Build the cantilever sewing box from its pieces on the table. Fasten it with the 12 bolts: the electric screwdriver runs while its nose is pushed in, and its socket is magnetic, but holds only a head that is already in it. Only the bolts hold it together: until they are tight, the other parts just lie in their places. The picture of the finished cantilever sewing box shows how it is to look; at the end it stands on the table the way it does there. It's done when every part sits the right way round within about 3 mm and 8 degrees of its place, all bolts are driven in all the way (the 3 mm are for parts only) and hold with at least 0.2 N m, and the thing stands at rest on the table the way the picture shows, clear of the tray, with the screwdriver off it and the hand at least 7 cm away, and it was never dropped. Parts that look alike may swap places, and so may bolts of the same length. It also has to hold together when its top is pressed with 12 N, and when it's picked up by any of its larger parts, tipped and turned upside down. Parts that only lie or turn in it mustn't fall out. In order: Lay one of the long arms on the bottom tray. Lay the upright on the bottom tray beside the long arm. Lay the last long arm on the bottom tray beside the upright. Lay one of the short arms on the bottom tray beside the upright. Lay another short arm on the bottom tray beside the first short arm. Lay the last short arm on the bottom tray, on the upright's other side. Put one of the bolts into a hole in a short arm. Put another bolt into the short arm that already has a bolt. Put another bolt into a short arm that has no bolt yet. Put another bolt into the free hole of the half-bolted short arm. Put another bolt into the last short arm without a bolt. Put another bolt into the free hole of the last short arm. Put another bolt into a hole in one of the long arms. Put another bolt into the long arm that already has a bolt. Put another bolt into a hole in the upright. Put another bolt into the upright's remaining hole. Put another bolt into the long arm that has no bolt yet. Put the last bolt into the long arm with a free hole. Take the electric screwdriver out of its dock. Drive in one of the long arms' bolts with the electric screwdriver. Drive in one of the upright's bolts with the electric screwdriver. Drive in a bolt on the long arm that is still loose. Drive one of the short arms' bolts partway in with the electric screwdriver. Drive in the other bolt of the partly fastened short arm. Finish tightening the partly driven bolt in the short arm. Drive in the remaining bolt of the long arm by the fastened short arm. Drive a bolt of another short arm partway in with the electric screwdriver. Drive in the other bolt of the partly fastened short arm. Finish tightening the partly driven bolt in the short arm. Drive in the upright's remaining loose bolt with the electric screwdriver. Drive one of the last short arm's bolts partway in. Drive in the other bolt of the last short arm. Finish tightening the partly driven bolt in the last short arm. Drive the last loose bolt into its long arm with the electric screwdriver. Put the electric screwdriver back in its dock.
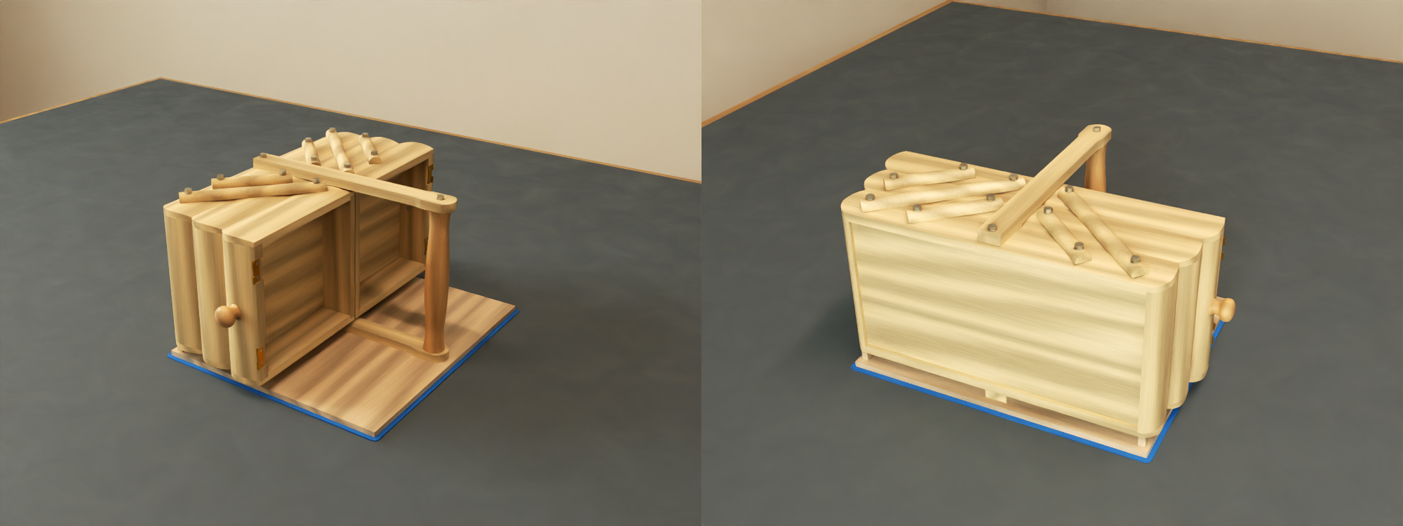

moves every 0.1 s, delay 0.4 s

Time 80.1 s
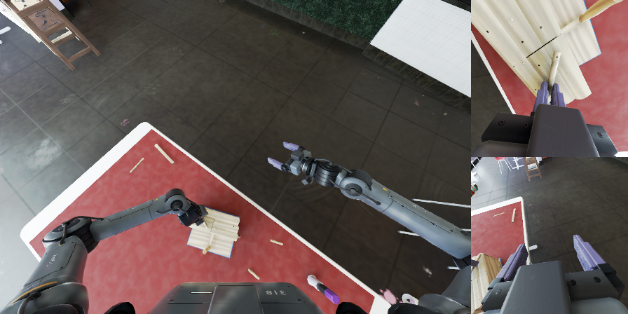C568 R543658317441553561572498570094e635596225 L453716255501600500415501448011e382624237 E500569

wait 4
L500503500
L500504499
L500503499
L500501500
hold
hold
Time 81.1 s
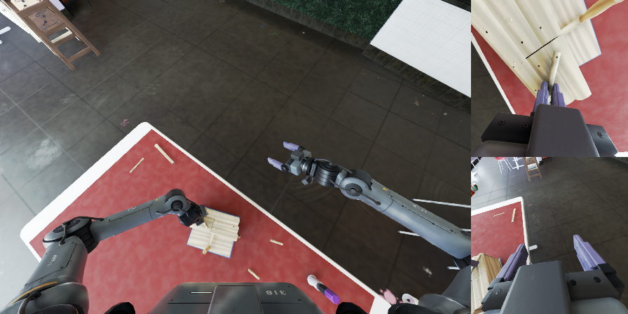C568 R543658317441553561572498570094e635596225 L453717254501600500415501448011e382624237 E500569

hold
hold
hold
hold
hold
hold
L500501500
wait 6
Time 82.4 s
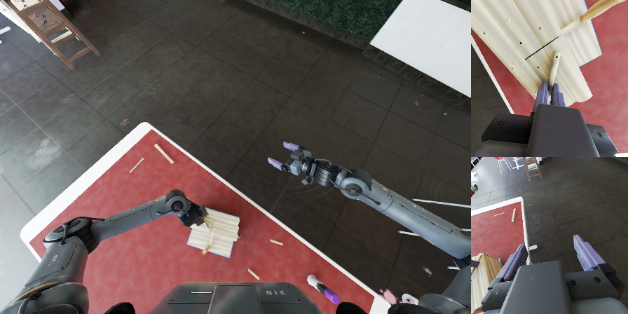C568 R543658317441553561572498570094e635596225 L453718254501600500415501448011e382624237 E500569

hold
hold
hold
L500500500500500500515
L500500500500500500507
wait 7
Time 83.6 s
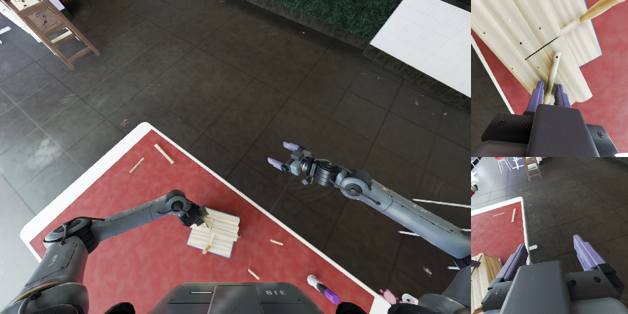C568 R543658317441553561572498570094e635596225 L453718254501600500415501448018e382625237 E500569

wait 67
L500498500
L500492500500498498500
L501485501501495495500
L501476503502490489500
L503471508502485482500
L503471517503480476500
L505472527503476473500
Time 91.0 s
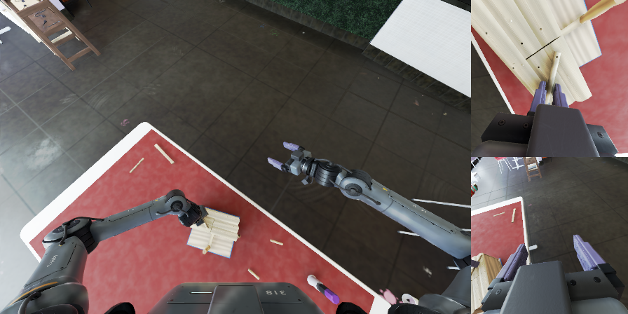C568 R543658317442553561572498570094e635596225 L453716254502600500415502447018e381624236 E500569

L504471535502473472500
L504470540502472473500
L503468542501472474500
L502466543499472474500
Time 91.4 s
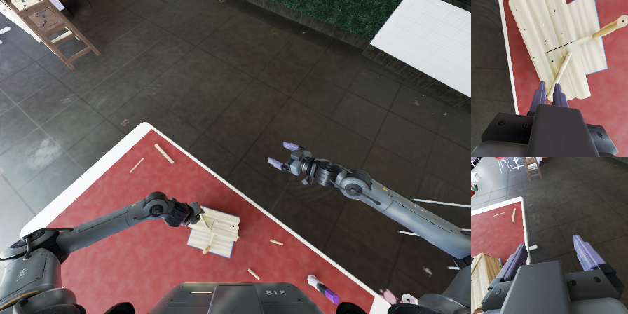C568 R543658317441553561572498570094e635596225 L454705258526596506432522430018e368613228 E500569

L499465545498472475500
L497466545497472476500
L497466545495473478500
L496466545494475480500
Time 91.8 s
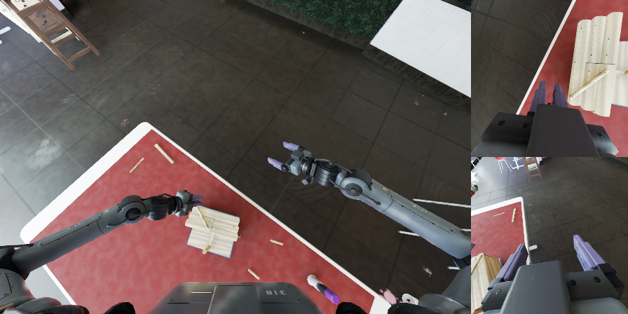C568 R543658317441553561572498570094e635596225 L456691274555580524478542412018e360602220 E500569

L495467544492477481500
L494468541491479483500
L495471539489482487500
L497475534489486490500
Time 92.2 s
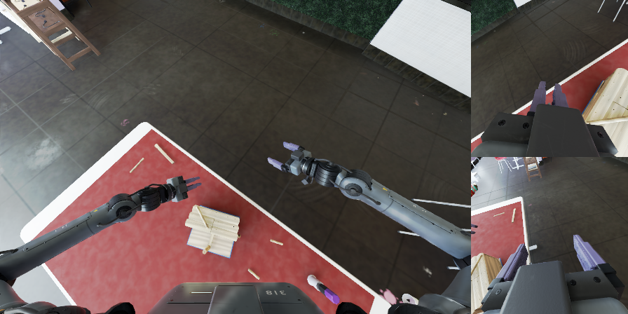C568 R543658317441553561572498570094e635596225 L455676294565560546531535412018e358599218 E500569

L497482524492491493500
L498490513495495496500
L499496505
hold
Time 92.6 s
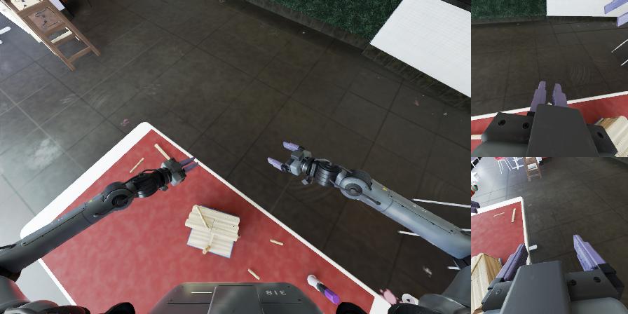C568 R543658317441553561572498570094e635596225 L453662312562552559563511423018e359600221 E500569

L500500500500500500500
hold
hold
hold
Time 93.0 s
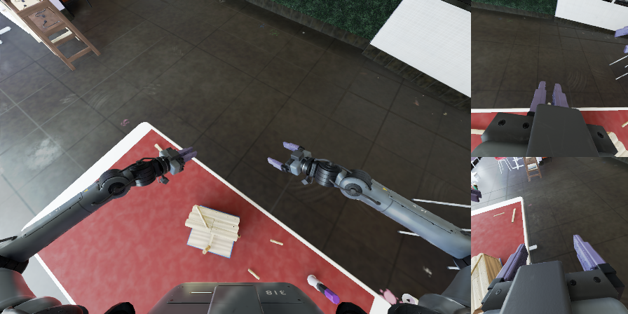C568 R543658317441553561572498570094e635596225 L452657319560552560571500429018e360601224 E500569

B502499497
B506496486
B512492471
B518487457
B523484445
B528482436
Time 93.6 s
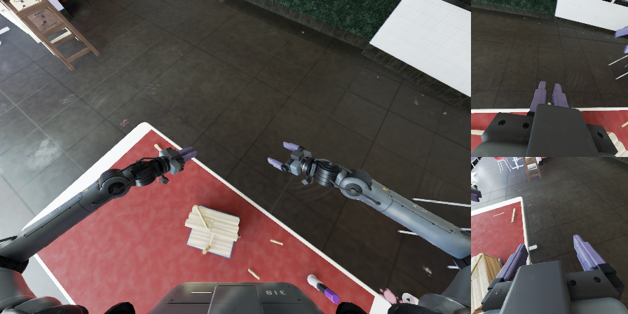C568 R547662313441553561571498570094e640600222 L457661315560553560571500429018e365605219 E500569

B531482431
B533483429
B532484431
B530486436
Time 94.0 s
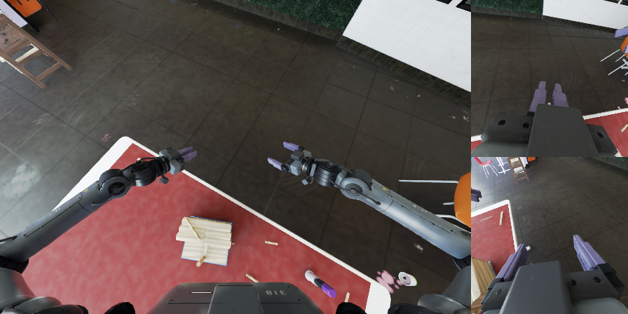C568 R549660319443553562573498569094e639598228 L459659323561552559569500428018e363603224 E500569

B526488444
B521490455
B514493468
B507496483
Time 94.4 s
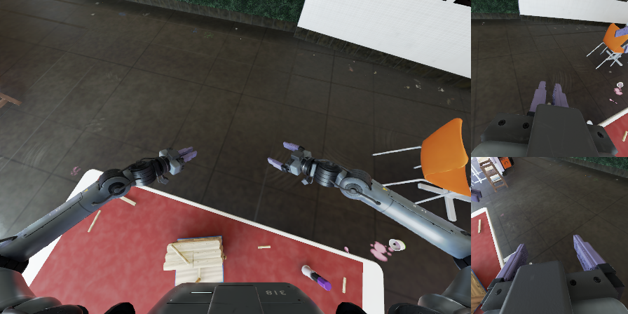C569 R548660317443553563574498568094e637599223 L458660322562552558568500427018e362604224 E500569

hold
hold
hold
hold
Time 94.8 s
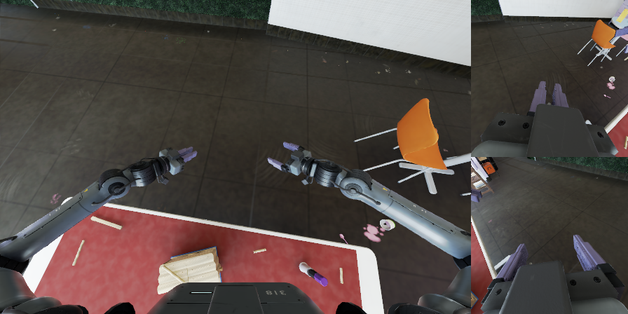C569 R546659313441553561571498570094e639598222 L456658316560552561571500430018e364603218 E500569

hold
hold
hold
hold
hold
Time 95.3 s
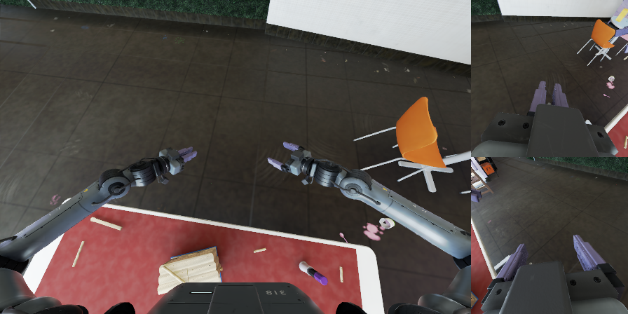C569 R545659313441553561571498571094e639597222 L455658315560552561572500430018e364603218 E500569

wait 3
R500505500 L500505500
R500513500e500513500 L500513500e500513500
R500520499e501522500 L500520500e499522500
R500525499e501527500 L500525499e498527500
R500526501e501528501 L500527500e498528501
R500527501e501529501 L500528500e498529501
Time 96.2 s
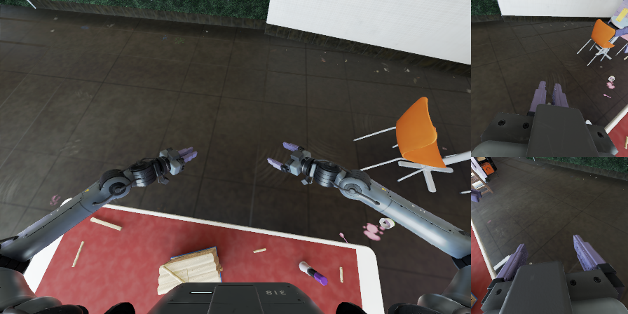C569 R545661313441553561571498571094e639598222 L455660315560552561571500430018e364603218 E500569

R500525500e502527501 L500525500e497527501
R500519499e503521502 L500518500e496521502
R500510500 L500510500e496513502
R500503501
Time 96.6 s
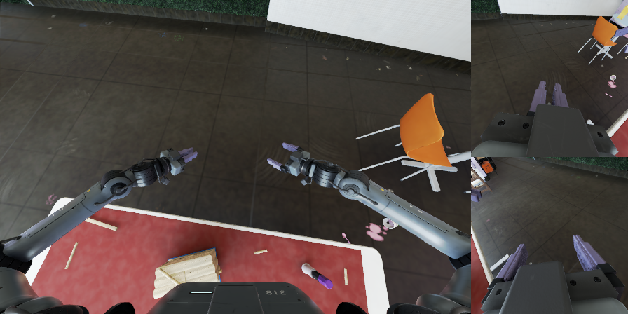C569 R540663316441553561571498571094e633599225 L450662318560552561571500430018e359604221 E500569

hold
hold
hold
hold
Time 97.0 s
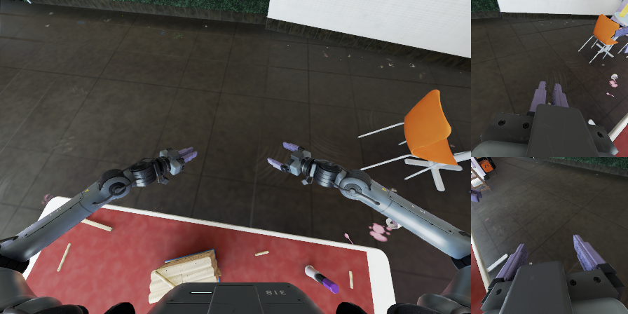C568 R548658316441553560571498571094e641596225 L457657317559552561572500430018e367601220 E500569

hold
hold
hold
hold
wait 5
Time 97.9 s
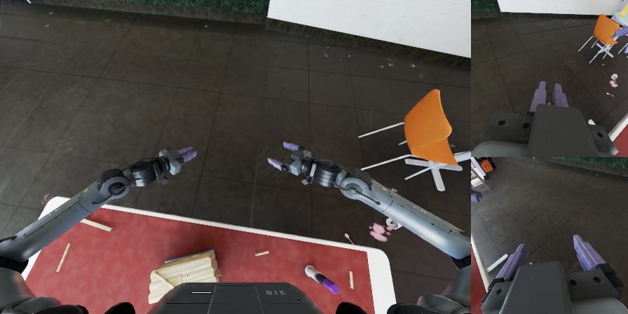C568 R547657316441553560571498571094e642596225 L457656317559552561572500430018e366600220 E500569

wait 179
L499500500500500500540
L494503499498498500540
L486506498496496500540
L474509495494493499540
L463512492491490499540
L455515489488488499528
L452516488487487499500
L450513489488486499500
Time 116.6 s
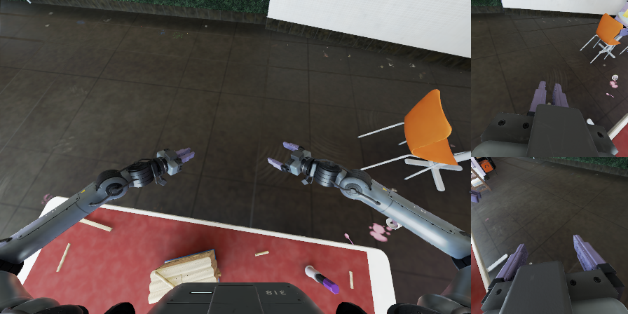C568 R548657316441553560571498571094e641596225 L453658316557555561575497433024e366599219 E500569

L450511489488485499500
L451512487487485499500
L452513484487485499500
L452514480488484499500
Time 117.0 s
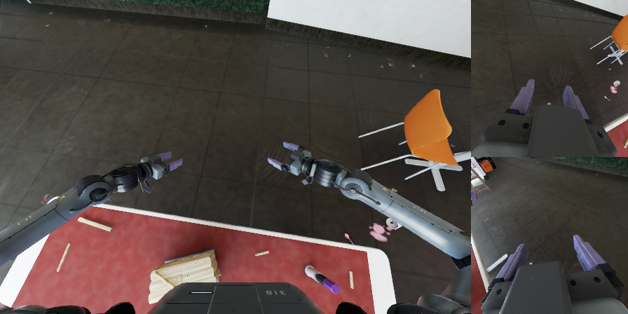C568 R548657316440553560571498571094e642596225 L433664311547565560585485450060e361588214 E500569

L453514476488484498500
L455513475487484498500
L455511477488483499500
L454511476488482499500
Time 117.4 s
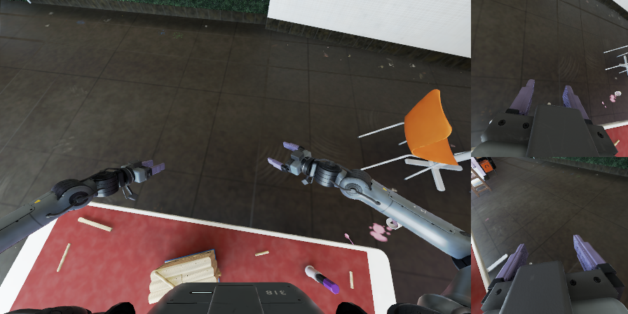C568 R548657316440553560571498571094e642596225 L411670305534575557594476475060e358576211 E500569

L454512474488482498500
L454512473488482498500
L455513471488482499500
L457515467489482499500
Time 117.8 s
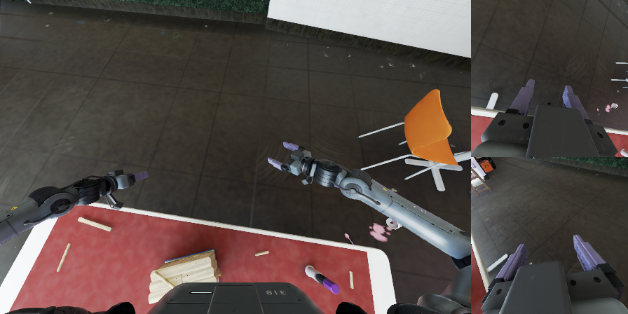C568 R548657316440553560571498571094e642596225 L391675294523584549596471504060e357564209 E500569

L459516466489481499500
L460515467489481499500
L462512469489481499500
L463512467489481499500
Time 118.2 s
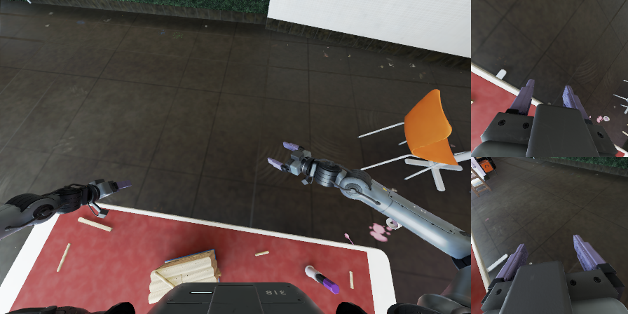C568 R547657316440553560571498571094e642596225 L371681281513592538589472536060e357557209 E500569

L465513464490480500500
L468514462490480500500
L469514460490480500500
L469515459490480500500
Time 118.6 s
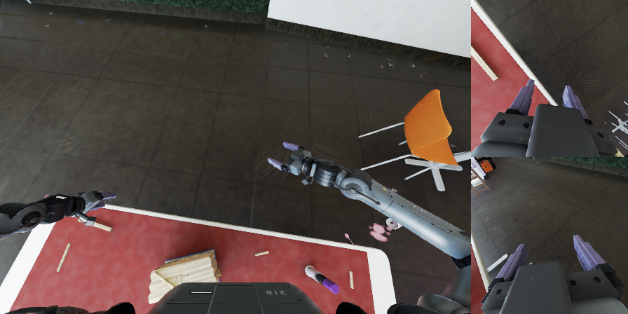C568 R547657316440553560571498571094e642596225 L354687267506597525574479564060e357555208 E500569

L470516459491480500500
L475518465493483500500
L480517474494487500500
L489516485496492500500
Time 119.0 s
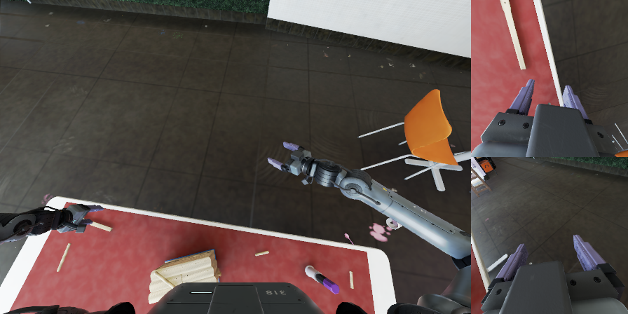C568 R547657316441553560571498571094e642596225 L340693249501599511551490586060e357557208 E500569

L497514494
L500511498499499501500
L500507500
L500503501500500500500
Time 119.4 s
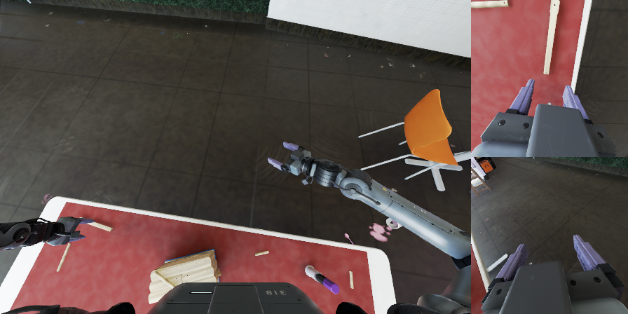C568 R548657316441553560571498571094e642596225 L330701235500600501529499596060e357564207 E500569

hold
L500500500
hold
hold
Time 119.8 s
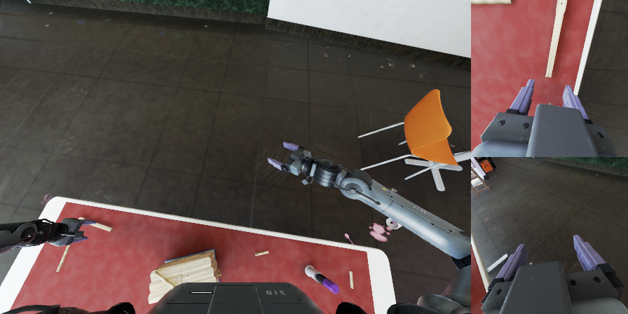C568 R547657316441553560571498571094e641596225 L329705234499600499527501596060e357569207 E500569

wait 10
L500500500500500500494
L498505500
L496513501
L495524502
L494533503500499500494
L493539504
L490541503500499501494
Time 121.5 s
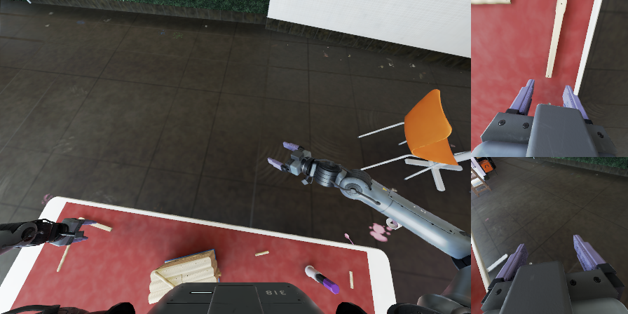C568 R547657316441553560571498571094e642596225 L329706234500600500527501596060e357570207 E500569

L491536502
L495527501500500501494
L497517501
L498510500500500501496
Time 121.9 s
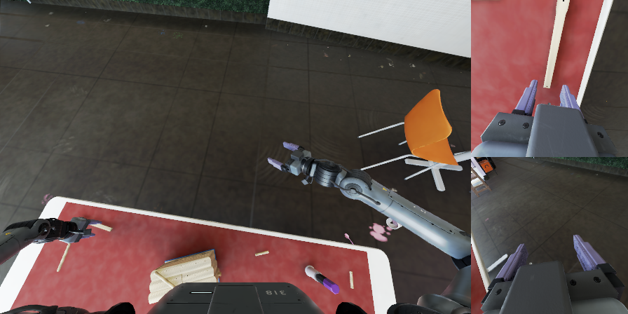C568 R547657316441553560571498571094e642596225 L326719236500600500526500596048e360587208 E500569

L499505500
hold
hold
hold
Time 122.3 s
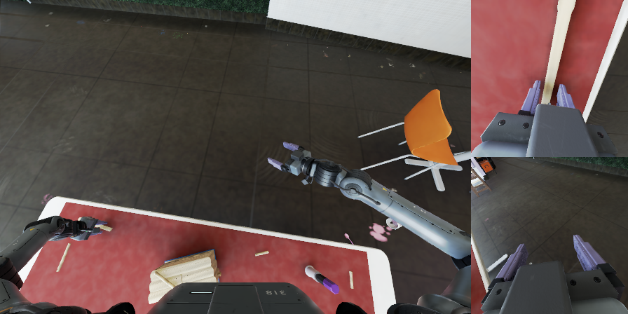C568 R548657316441553560571498571094e641596225 L324731236500600500526501597036e366603212 E500569

hold
hold
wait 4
L499501501
hold
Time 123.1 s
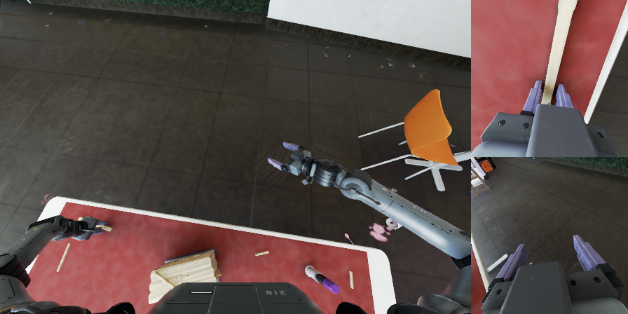C568 R547657316441553560571498571094e642596225 L324733236499600500526501597032e367604213 E500569

L500502501
L500502500
hold
L500502499
hold
L500500500
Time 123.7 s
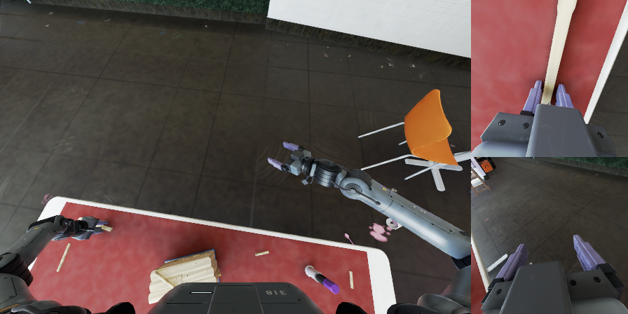C568 R547657316441553560571498571094e642596225 L323733236499600500526501597032e368605213 E500569

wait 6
L500500499
hold
L499499499
L499499500500500500494
hold
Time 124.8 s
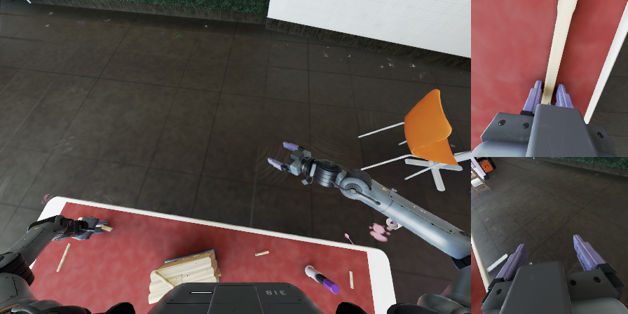C568 R547657316441553560571498571094e642596225 L323733236499600500526501597032e368605213 E500569

hold
hold
L500500500500500500494
hold
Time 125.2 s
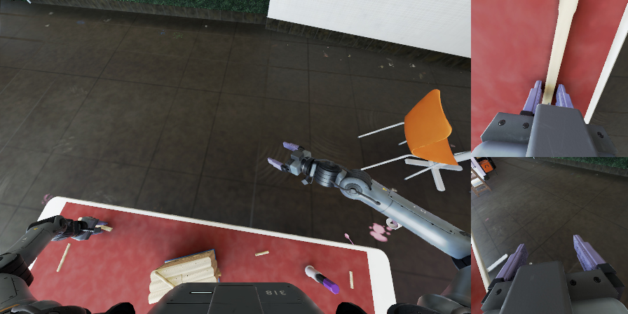C568 R547657316441553560571498571094e642596225 L323733236499600500526501597032e368605213 E500569

L500500500500500500494
hold
L500500500500500500494
hold
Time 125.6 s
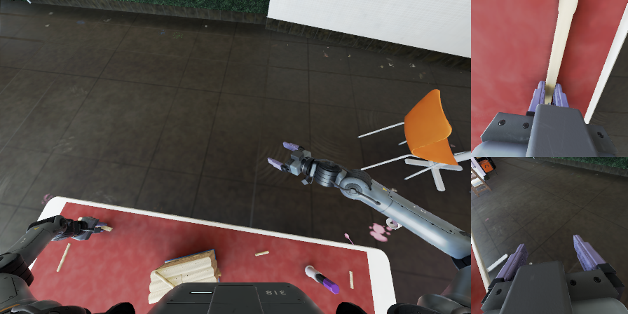C568 R547657316441553560571498571094e642596225 L323733236499600500526501597020e368605213 E500569

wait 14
R500499500 L500499500
R500496500 L500495500e500495499
R500490500 L500490500e500490500
R500484500e500484500 L500484500e501484500
R500479500e500479500 L500479500e501479500
R500475500e500474500 L500475500e501475500
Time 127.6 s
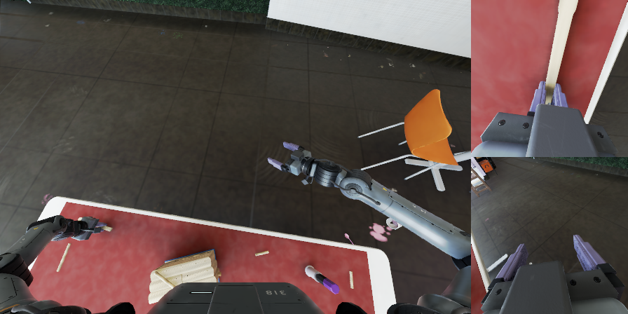C568 R547657316441553560571498571094e642596225 L323733236499600499526501597017e368605213 E500569

R500472500e500471500 L500472500e501471501
R500468501e499468500 L500468500e502468501
R500466500e498465499 L500465500501500500500e504466502
R500465500e497463498 L501464499e506465503
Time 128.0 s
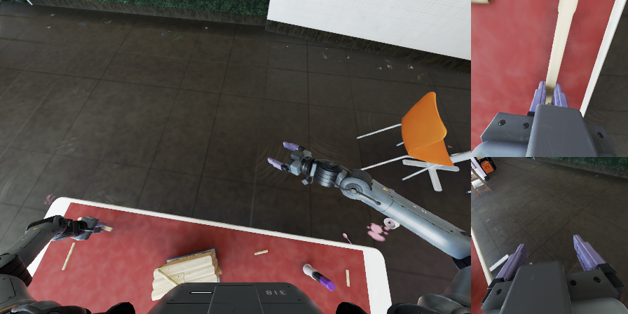C568 R544659319441553560571498571094e638600228 L320735240499600499526501597017e364609216 E500569

R500466500e496462497 L501464499e509465505
R500467500e494462496 L501465499e513468507
R499469500e493464495 L501467500e516471509
R500472500e491466494 L501470499e518475510
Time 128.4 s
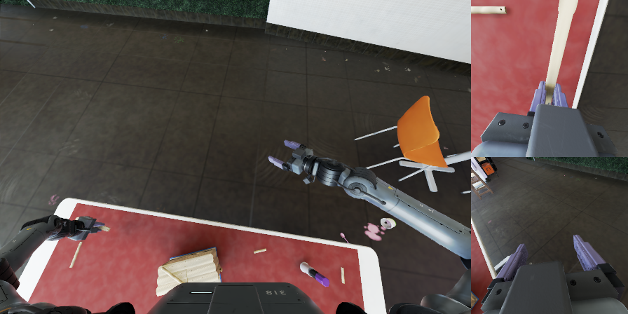C569 R550653316441553561571498570094e644595225 L324729240500600499527501596017e367603215 E500569

R500476500e491470493 L501474499e520480510
R500480500e490475493 L501479499e521485510
R499486501e490481493 L501485499e521490510
R499492501e490486494 L501490499e520495509
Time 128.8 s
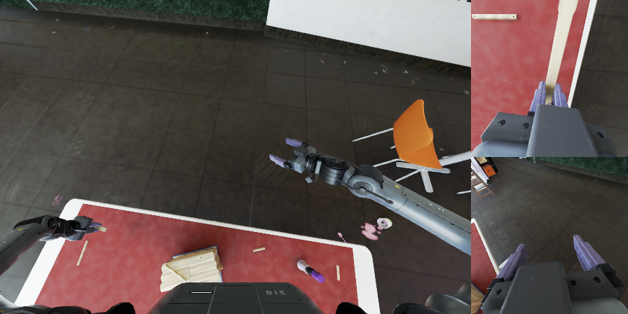C569 R545649316440553560570498571094e642591227 L321725236500600499526501597017e361598210 E500569

R500497500e492492494 Le518500508
Re493496495 L501499499e514501507
hold
hold
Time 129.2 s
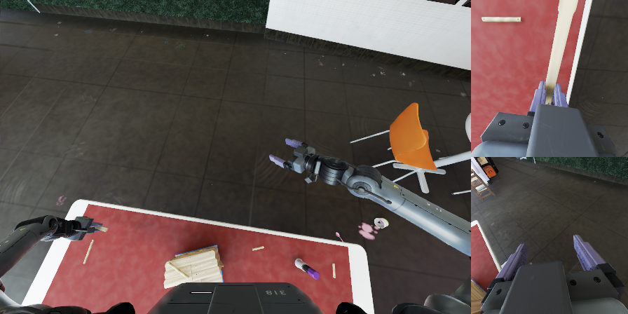C569 R545653314441553561571498570094e640593224 L319729236500600499527501596017e360601210 E500569

hold
hold
hold
hold
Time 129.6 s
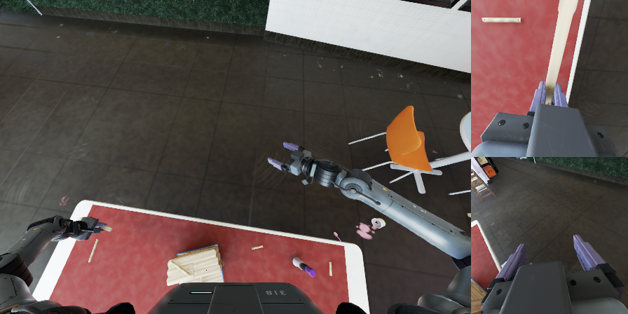C569 R546659317441553561571498570094e640597225 L321735239499600500527500596017e366607215 E500569

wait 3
L501499499500501501500
L503499498500505502500
L507500496501512504500
L515500494502521507500
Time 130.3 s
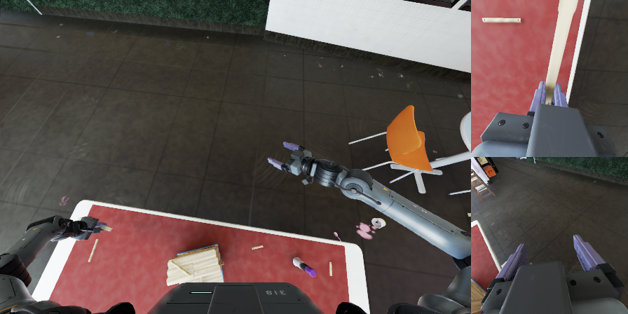C569 R546658317441553561571498570094e640597225 L321734239499600500527500596017e365606215 E500569

L521499490503528509500
L525498488504533510500
L528497488504535510500
L530497487503536510500
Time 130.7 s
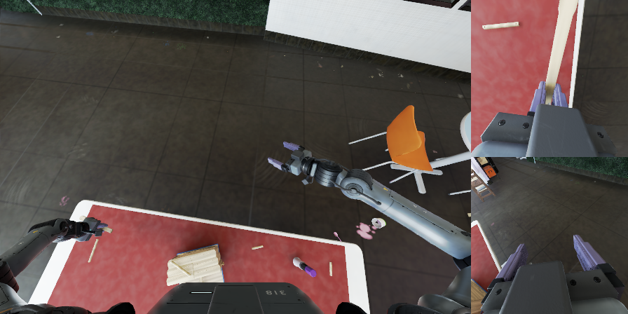C569 R546658317441553561571498570094e640597225 L323734238494600501539501592017e363603212 E500569

L530497487503536510500
L531497486503537509500
L533496486503537508500
L534498488504537507500
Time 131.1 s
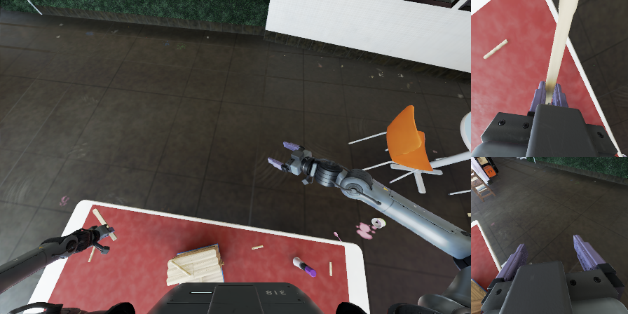C569 R546658317441553561571498570094e640597225 L334733233482598512578506562017e359592206 E500569

L534500489505537505500
L537500488505538503500
L538498486505538501500
L540499486504538499500
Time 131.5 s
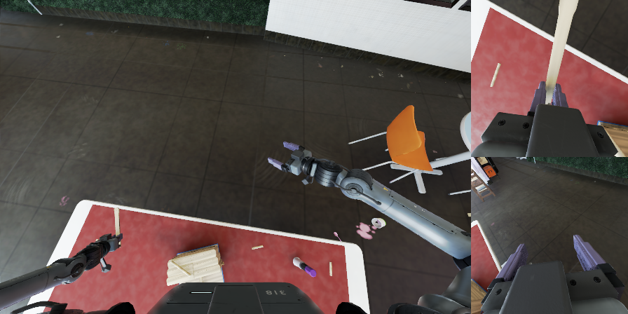C569 R546658317441553561571498570094e640597225 L348731227480594528598517511017e358589203 E500569

L540499485503538497500
L541499485502538496500
L542499484502538496500
L543500484501538498500
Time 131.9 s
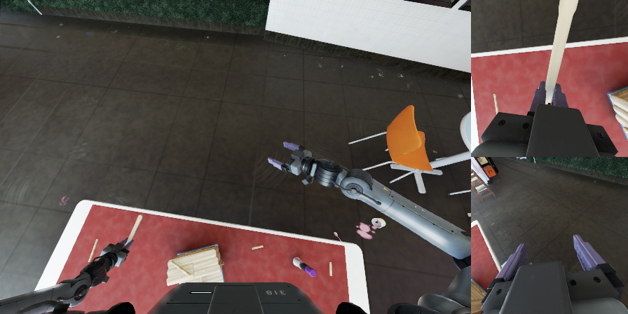C569 R546658317441553561571498570094e640597225 L365731221497591541588522458017e359591200 E500569

L542500483501538500500e501501508
L544500482502538503500
L545500482503537506500
L546499481505536508500
